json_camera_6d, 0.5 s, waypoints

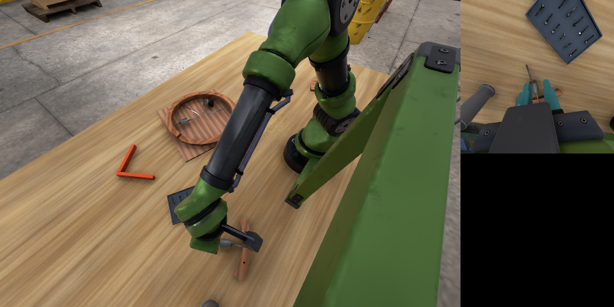R -40 197 415, 0 55 84, 21 -82 53, 27. Camera 534, 0 -55 -83
{"arm": {"position": [-0.040, 0.197, 0.415], "rotation": [-0.978, -0.175, 0.114, 0.209, -0.819, 0.534], "gripper": 0.027}}

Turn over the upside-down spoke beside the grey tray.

{"arm": {"position": [-0.038, 0.214, 0.406], "rotation": [-0.990, -0.120, 0.079, 0.143, -0.827, 0.544], "gripper": 0.027}}
